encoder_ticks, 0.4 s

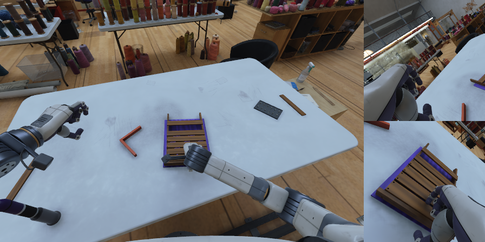R joints 23 23 -59 113 3 -88 61, 439 -47 43, -7 0 -100, 100 1 -7, 40, tips 15 10 115, 15 84 116, 6 44 74, -10 40 66, -21 39 59. L joints -38 68 30 137 41 -27 32, 467 299 299, 53 -21 -82, -77 28 -57, 27, tips 16 -18 106, 16 -76 107, 6 -43 74, -10 -40 66, -21 -39 60. Torso joints 736. Base. Head -3 49. Camera 128 -4 684, 65 -3 -76, -5 -100 0
2307,2312,1379,3338,2080,1048,2745,40,15,10,115,15,84,116,6,44,74,-10,40,66,-21,39,59,1612,2827,2387,3607,2517,1742,2410,27,16,-18,106,16,-76,107,6,-43,74,-10,-40,66,-21,-39,60,736,0,0,2048,2018,2610

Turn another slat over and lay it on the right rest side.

2312,2310,1384,3343,2087,1039,2740,39,15,10,115,14,83,116,6,44,74,-10,40,65,-21,39,59,1612,2827,2387,3607,2517,1742,2410,27,16,-18,106,16,-76,107,6,-43,74,-10,-40,66,-21,-39,59,736,0,0,2048,2018,2610
